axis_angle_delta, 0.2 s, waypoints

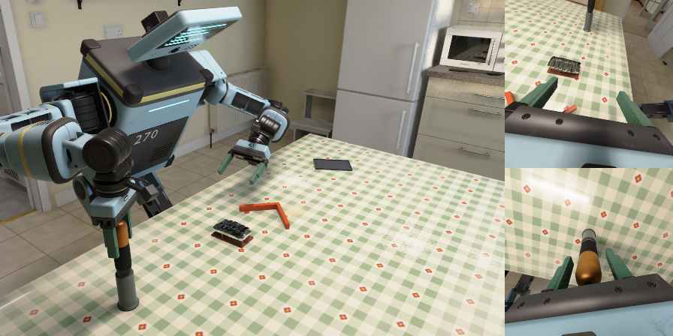R 480 -443 928, 1 0 -100, 50 -87 0, 60. L 408 48 882, 5 -86 -50, -100 -5 -1, 110. Base. Camera 1109 -866 1429, -52 74 -41, 81 59 3

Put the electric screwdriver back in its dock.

right position: 0.0 0.0 0.3
left position: 0.0 0.0 0.0
base: 0.0 0.0 0.0
